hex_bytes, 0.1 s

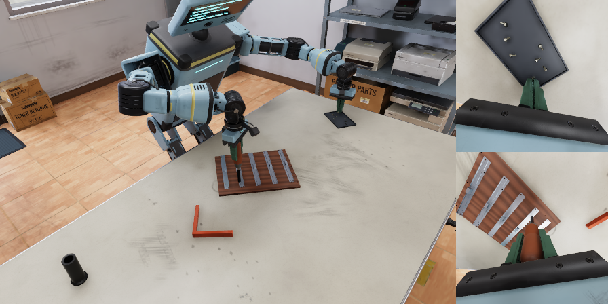R -5 702 956, 3 100 5, -46 6 -88, 31. L 522 828 1466, -1 100 0, -82 -1 57, 2. Base. Camera 851, -3 59 81, 100 5 0

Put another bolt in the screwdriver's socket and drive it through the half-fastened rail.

7FA87F8048E48077FDFFF8608257CE80E86B7F2FFF800800800
